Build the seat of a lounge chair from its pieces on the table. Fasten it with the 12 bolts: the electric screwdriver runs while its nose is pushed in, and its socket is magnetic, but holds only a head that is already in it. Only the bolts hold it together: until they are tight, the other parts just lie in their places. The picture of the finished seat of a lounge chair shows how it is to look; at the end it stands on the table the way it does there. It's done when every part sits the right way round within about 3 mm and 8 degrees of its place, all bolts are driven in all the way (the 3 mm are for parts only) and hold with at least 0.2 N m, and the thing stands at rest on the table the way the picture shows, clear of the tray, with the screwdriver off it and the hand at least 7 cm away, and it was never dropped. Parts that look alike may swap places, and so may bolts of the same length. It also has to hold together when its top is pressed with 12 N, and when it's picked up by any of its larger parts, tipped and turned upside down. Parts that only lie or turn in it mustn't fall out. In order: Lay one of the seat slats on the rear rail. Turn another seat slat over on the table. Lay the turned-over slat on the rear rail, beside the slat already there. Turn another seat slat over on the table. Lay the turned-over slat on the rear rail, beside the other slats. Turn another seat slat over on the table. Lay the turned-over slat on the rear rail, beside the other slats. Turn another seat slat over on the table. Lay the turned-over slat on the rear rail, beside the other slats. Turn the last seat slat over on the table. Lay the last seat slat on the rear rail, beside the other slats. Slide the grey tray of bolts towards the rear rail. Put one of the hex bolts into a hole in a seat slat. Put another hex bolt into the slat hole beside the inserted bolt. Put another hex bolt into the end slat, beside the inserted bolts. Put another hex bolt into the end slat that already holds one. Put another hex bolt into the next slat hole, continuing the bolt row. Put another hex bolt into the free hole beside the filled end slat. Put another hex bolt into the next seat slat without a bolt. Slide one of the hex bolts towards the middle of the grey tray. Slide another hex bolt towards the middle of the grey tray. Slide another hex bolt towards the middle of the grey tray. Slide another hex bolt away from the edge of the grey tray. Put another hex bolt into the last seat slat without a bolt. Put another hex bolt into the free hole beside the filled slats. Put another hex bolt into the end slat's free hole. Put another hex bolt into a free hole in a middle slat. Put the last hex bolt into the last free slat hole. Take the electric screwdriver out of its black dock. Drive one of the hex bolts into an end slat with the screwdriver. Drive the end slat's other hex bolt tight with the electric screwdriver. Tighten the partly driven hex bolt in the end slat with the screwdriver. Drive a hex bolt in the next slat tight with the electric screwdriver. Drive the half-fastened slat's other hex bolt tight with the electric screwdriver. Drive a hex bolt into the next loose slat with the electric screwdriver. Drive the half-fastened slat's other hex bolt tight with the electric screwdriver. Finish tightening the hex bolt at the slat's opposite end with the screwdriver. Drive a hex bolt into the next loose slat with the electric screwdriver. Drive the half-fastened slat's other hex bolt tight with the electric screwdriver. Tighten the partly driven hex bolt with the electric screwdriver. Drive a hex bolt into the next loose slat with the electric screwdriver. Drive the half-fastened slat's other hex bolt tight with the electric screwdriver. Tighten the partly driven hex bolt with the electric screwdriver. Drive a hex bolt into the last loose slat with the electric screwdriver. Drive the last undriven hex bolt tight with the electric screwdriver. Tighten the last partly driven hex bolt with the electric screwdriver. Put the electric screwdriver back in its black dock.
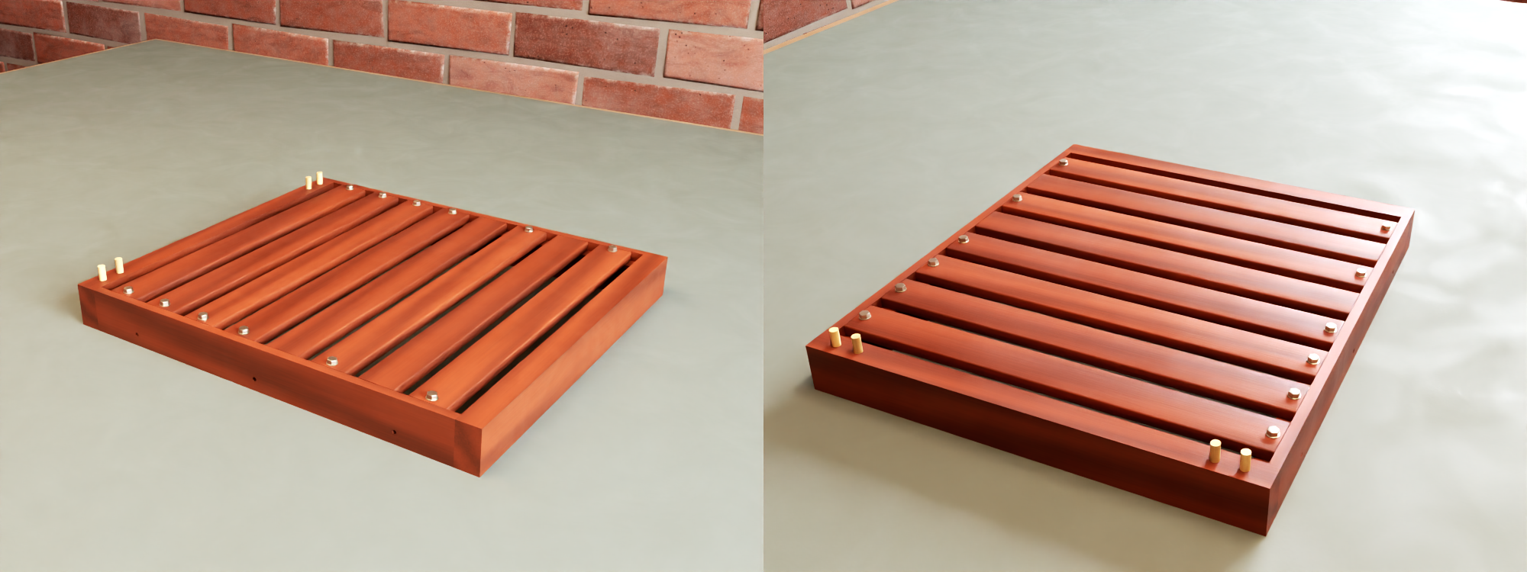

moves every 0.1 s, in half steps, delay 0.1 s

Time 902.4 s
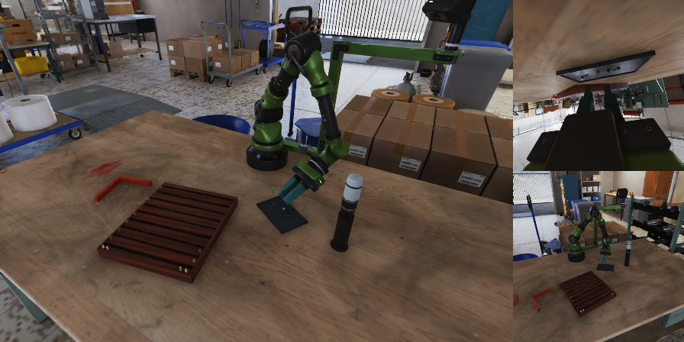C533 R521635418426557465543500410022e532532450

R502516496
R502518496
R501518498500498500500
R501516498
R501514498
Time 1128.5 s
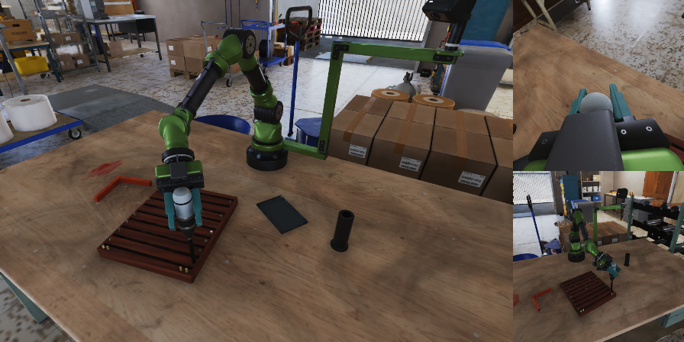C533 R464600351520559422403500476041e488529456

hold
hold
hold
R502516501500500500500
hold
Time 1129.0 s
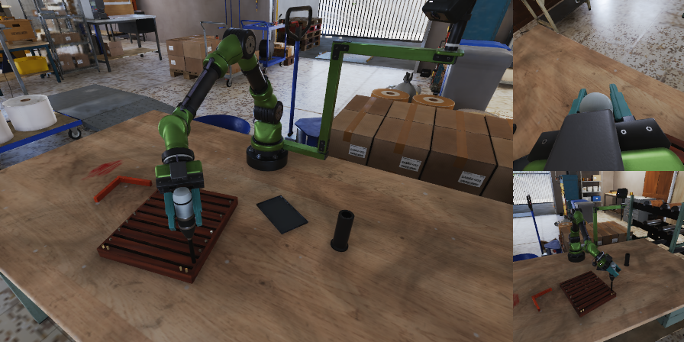C533 R464600351520559422403500476041e488530456

hold
hold
hold
hold
hold
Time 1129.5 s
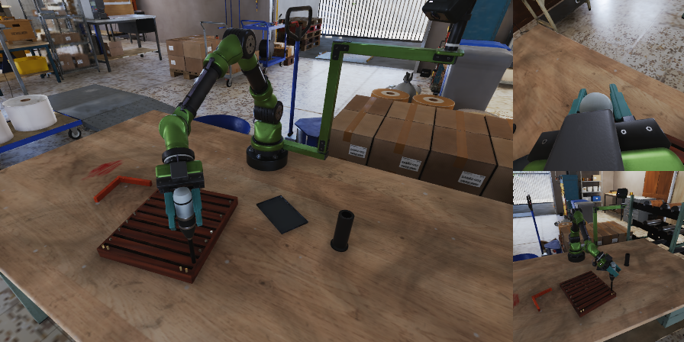C533 R465600352520559421403500476041e488529456

hold
hold
hold
hold
hold
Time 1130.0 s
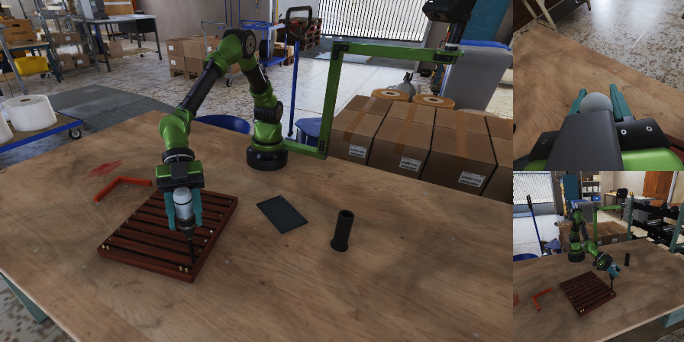C533 R465600352520559421403500476041e488529456

R500514500
R500512500
R500508500
R501502503
R495500504498500495500
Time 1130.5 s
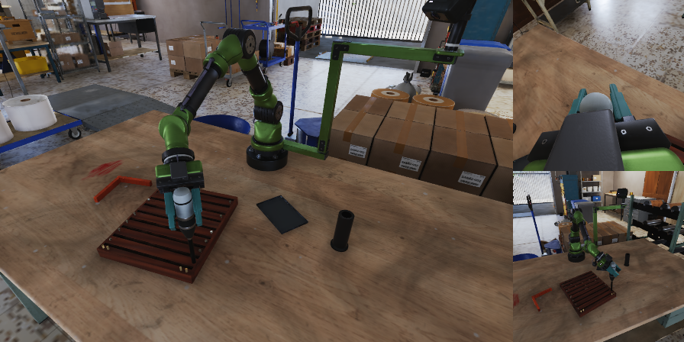C533 R465600352520559421403500475041e488529456

R486504509496500486500
R476504510492500480500
R468506513492500473500
R462506516489500469500
R458508519487500468500
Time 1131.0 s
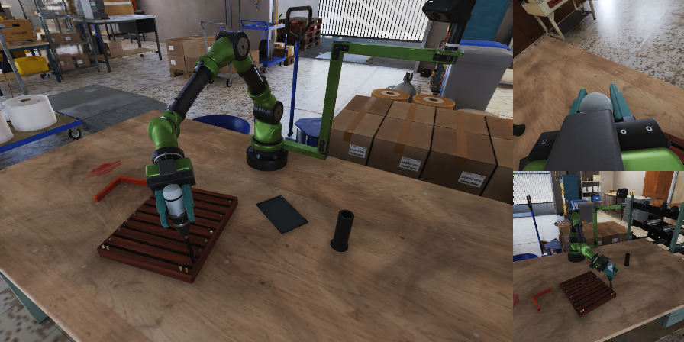C533 R459599354527551418404512475041e482532456

R463506519490500472500
R469506515492500477500
R481502510496500486500
R491494504
R505488503504500505500
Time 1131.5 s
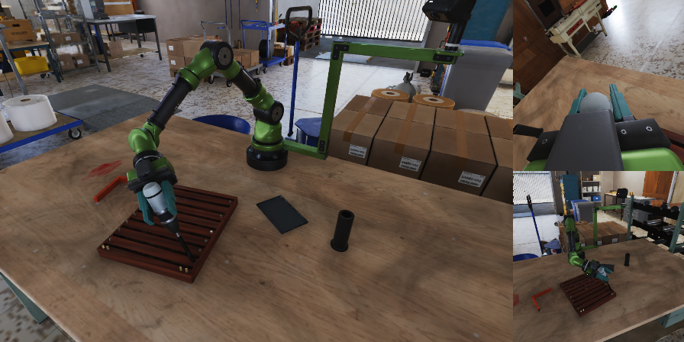C533 R450599358537534414409531473041e472537457

R519482503507500513500
R535484503509500521500
R546490507513498527500
R554490506514498530500
R551490502513500532500
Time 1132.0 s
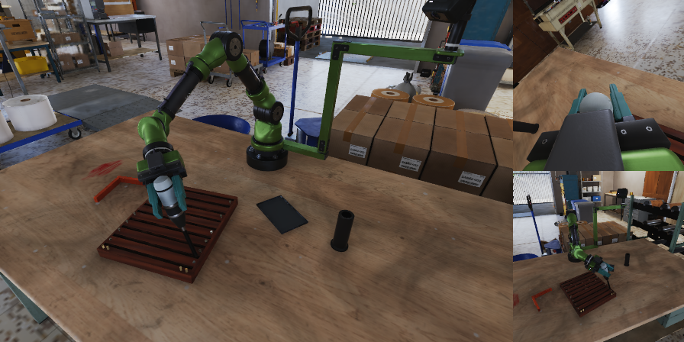C533 R457596359531546417405518474041e480531460

R543492500511500526500
R530494500508500518500
R515496501504500509500
hold
hold
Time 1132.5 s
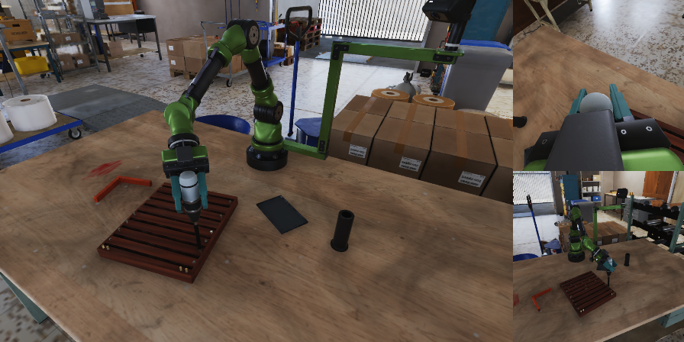C533 R467595359520558421403501475041e491524463

hold
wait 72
R500500500
R499504502
R499508502
R499508502
